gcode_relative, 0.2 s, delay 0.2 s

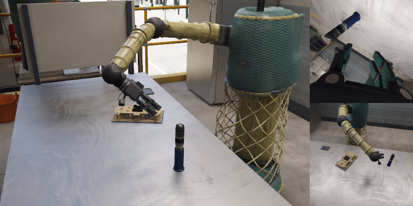R 908 -80 219, -42 62 -67, -55 -76 -35, 60. Base. Camera 1798 690 750, -70 -60 -39, -65 76 -1

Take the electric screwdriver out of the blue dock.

G91 G1 X3.7 Y25.5 Z11.8 A-4.3 B-6.1 C6.1 S59.8
